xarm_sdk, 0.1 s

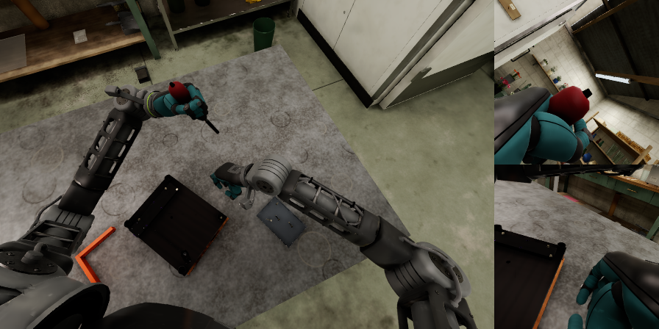R 326 149 108, -32 9 -94, 31 95 -2, 6, tips 18 32 106, 18 62 107, 6 43 74, -10 40 66. L 401 212 365, -50 -86 15, -85 45 -27, 0, tips 35 -64 102, 20 -39 67, 6 -38 67, -10 -35 61. Base. Camera 212 22 736, 33 14 -93, 40 -92 0
right.set_servo_cartesian([326.5, 149.2, 108.4, -178.9, -19.6, 161.8])
right.set_gripper_position(54)
right.move_thumb(17.7, 31.6, 105.9)
right.move_index(18.1, 62.2, 107.4)
right.move_middle(6.4, 43.2, 74.2)
right.move_ring(-9.8, 40.4, 65.9)
left.set_servo_cartesian([401.3, 212.0, 365.5, -60.8, -72.2, 122.0])
left.set_gripper_position(0)
left.move_thumb(34.7, -64.3, 102.1)
left.move_index(20.1, -38.7, 67.1)
left.move_middle(5.7, -37.8, 66.7)
left.move_ring(-9.6, -34.8, 60.8)
base.move(0.0, 0.0, 0.0)

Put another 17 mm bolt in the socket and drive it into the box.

right.set_servo_cartesian([329.1, 117.4, 107.1, -178.9, -17.1, 170.8])
right.set_gripper_position(55)
right.move_thumb(17.6, 31.0, 105.8)
right.move_index(18.1, 62.9, 107.3)
right.move_middle(6.3, 43.2, 73.7)
right.move_ring(-9.8, 40.4, 66.0)
left.set_servo_cartesian([411.0, 207.2, 371.3, -61.6, -71.3, 121.1])
left.move_thumb(33.9, -65.8, 102.0)
left.move_index(21.3, -46.5, 57.4)
left.move_middle(6.0, -44.7, 58.5)
left.move_ring(-10.2, -42.5, 54.7)
base.move(-0.1, -0.2, 0.0)
